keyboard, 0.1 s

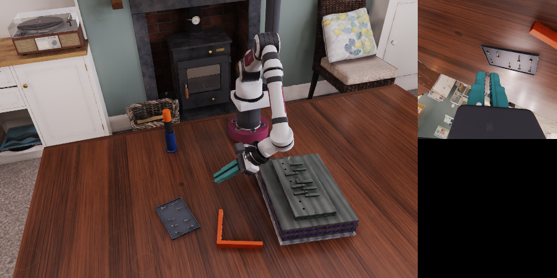R -7 714 775, -73 67 12, 14 33 -93, 6. Camera 1604, -3 59 81, 100 5 0

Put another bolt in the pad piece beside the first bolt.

> d22 r7 w6 i3 e1 l5 x6
